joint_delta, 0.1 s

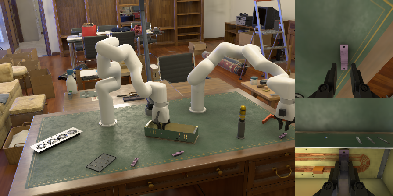R joints 27 8 21 142 -7 31 88, 334 -27 48, 1 -1 -100, -57 -82 0, 15. L joints -50 41 26 89 -20 55 99, 595 640 73, 0 0 -100, 89 45 0, 26. Camera 1867 -446 856, -91 20 -36, 23 97 -5

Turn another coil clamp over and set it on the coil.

R499503498500498498500485
